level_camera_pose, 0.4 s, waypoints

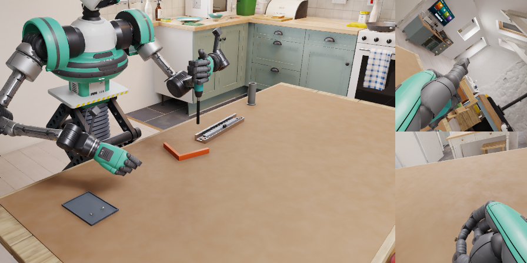R -185 571 1032, 54 63 56, 73 -1 -68, 0, tips 18 40 106, 19 52 108, 7 45 63, -10 43 56, -22 41 51. L -47 284 1150, -90 -4 -44, -44 1 90, 0, tips 65 -96 79, 21 -45 80, 5 -43 81, -11 -36 77, -29 -50 77. Base. Camera 658, 0 41 91, 100 -1 0
R454643508554563556573499432000t500500500i500500500m500500500r500500500l500500500 L488571538410496456456501590000t500500500i500500500m500500500r500500500l500500500 B500500500

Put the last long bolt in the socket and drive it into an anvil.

R465640517558547567576499435000t503516489i504484488m500499501 L488571538410497456456501590000i500499498m500499497r500499496
